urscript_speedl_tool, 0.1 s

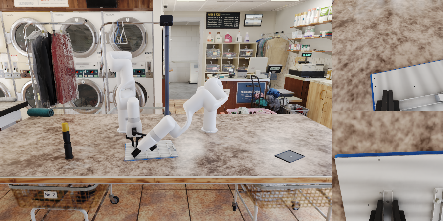R -203 593 1339, 0 100 0, 99 0 12, 11. L -178 588 1186, -73 69 2, 4 2 100, 0. Camera 627, 0 27 96, 100 0 0

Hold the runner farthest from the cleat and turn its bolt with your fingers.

speedl(in_tool([0.000, 0.000, 0.000, 0.00, 0.00, 0.00]), a=5) # right
rq_move(255) # right
speedl(in_tool([0.000, 0.000, 0.000, 0.00, 0.00, 0.00]), a=5) # left
rq_move(255) # left
